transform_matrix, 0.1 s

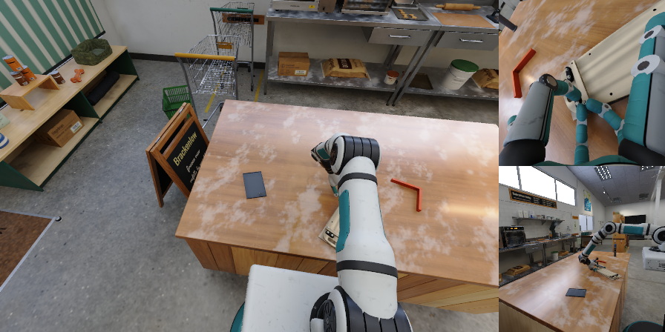R 599 -192 37, -38 -69 -62, 30 54 -79, 13, tips 0 -15 133, 113 -37 129, 9 12 133, -8 12 133, -113 -37 129. Base. Camera 19 198 900, 61 9 -78, 15 -99 0
matrix: -0.876 0.301 -0.376 0.599 0.482 0.538 -0.692 -0.192 -0.005 -0.787 -0.616 0.037; gripper: 0.013; thumb: 0.000 -0.015 0.133; index: 0.113 -0.037 0.129; middle: 0.009 0.012 0.133; ring: -0.008 0.012 0.133; little: -0.113 -0.037 0.129
base: 0.000 0.000 0.000

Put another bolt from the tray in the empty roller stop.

matrix: -0.876 0.301 -0.376 0.600 0.482 0.538 -0.692 -0.191 -0.006 -0.787 -0.616 0.039; gripper: 0.017; thumb: 0.000 -0.016 0.133; middle: 0.009 0.013 0.133; ring: -0.009 0.014 0.133
